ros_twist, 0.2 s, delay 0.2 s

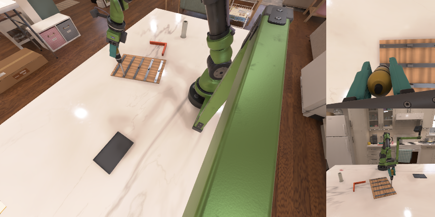R 487 88 165, 37 18 -91, 43 -90 -1, 33. Camera 12 442 530, 24 -44 -87, -88 -48 0

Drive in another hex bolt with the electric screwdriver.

twist: {linear: {x: -0.004, y: 0.002, z: -0.020}, angular: {x: 0.00, y: 0.00, z: 0.00}}
gripper: {position: 0.022}
